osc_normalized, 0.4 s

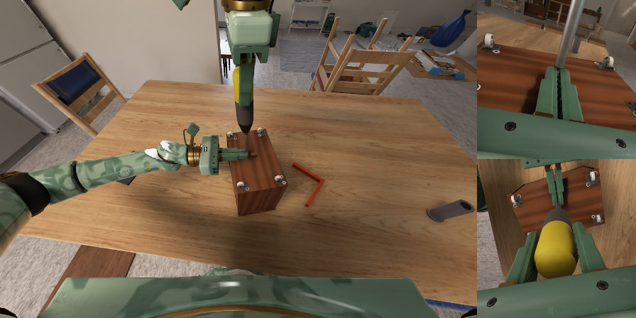R 440 -8 389, -1 1 -100, 99 13 0, 37. L 441 -15 194, 5 -100 -3, -100 -5 0, 2. Base. Head 0 54. Camera 157 0 560, 59 0 -81, 0 -100 0

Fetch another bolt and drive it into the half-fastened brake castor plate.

[0.004, -0.004, -0.040, 0.000, 0.000, 0.000, 1.00, 0.000, 0.000, 0.000, 0.000, 0.000, 0.000, 0.94, 0.000, 0.000, 0.000, 0.000, 0.000]
